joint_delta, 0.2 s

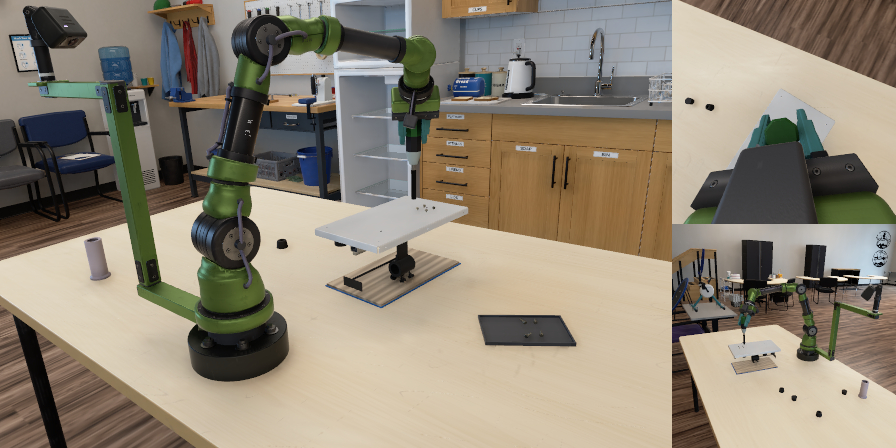R joints 11 13 -7 88 17 71 -88, 495 -43 1063, 49 37 -79, 60 -80 0, 36. Camera -481 -666 1258, 71 63 -32, 65 -76 -6

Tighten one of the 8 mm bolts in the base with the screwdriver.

R503506499509517476500490
